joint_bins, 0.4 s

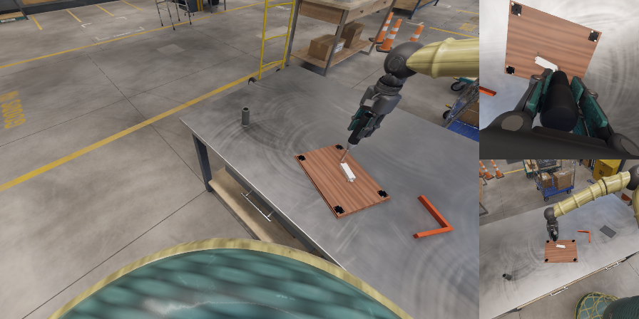R joints 135 46 38 106 -63 -67 -79, 714 -304 209, -2 2 -100, 87 50 -1, 34. Torso joints 580. Camera 126 13 663, 63 12 -77, 19 -98 0

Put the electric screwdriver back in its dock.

130 128 128 128 129 127 128 0 128
